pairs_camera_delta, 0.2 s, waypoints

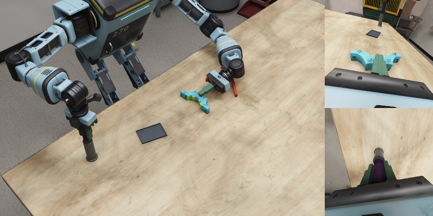R -292 99 1489, 4 71 70, 85 34 -40, 29. L 177 -66 1770, -80 57 -18, -54 -57 62, 0. Base. Camera 1251, -4 -71 -70

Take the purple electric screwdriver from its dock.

R: position x=+0 y=+1 z=+0 rotation rx=+0.3 ry=-0.2 rz=+0.2 grip=-29 | L: position x=+0 y=+9 z=+12 rotation rx=+1.8 ry=+0.9 rz=-1.0 grip=+1
